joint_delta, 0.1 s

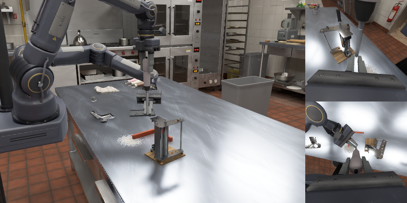R joints -15 27 -3 86 -19 72 1, 495 -165 335, 1 1 -100, 32 -95 0, 35. L joints 4 88 45 54 -11 66 -99, 502 -155 136, -44 -74 -51, -86 51 0, 10. Torso joints 566. Base. Camera 33 -1149 529, 43 86 -30, 89 -45 0

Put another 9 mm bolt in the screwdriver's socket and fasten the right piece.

R496491501486501523497465 L509484495509499501510501 B500500500
